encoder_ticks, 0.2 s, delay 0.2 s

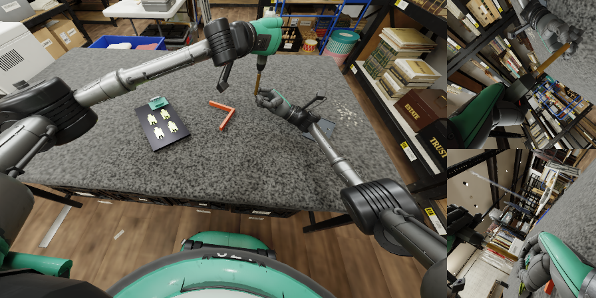R joints 46 16 -28 47 139 -65 -11, 601 -46 157, -31 92 26, 95 31 3, 0, tips 17 40 107, 19 52 109, 7 45 63, -10 43 56, -22 42 51. L joints 82 28 -73 98 20 -37 -39, 662 -45 321, 100 2 -8, -1 98 19, 0, tips 34 -64 103, 20 -39 67, 5 -37 67, -9 -33 64, -21 -31 62. Torso joints 231. Base. Camera 137 8 509, 55 7 -83, 10 -99 -1
2569,2229,1726,2587,3628,1303,1928,0,17,40,107,19,52,109,7,45,63,-10,43,56,-22,42,51,2977,2371,1215,3163,2275,1626,1601,0,34,-64,103,20,-39,67,5,-37,67,-9,-33,64,-21,-31,62,231,0,0,2048

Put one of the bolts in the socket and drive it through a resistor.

2585,2225,1718,2565,3623,1278,1930,0,19,46,103,20,48,106,7,45,63,-10,43,56,-22,42,50,2977,2371,1215,3165,2277,1625,1601,0,34,-65,102,20,-48,58,5,-44,58,-10,-40,51,-22,-39,47,231,0,0,2048
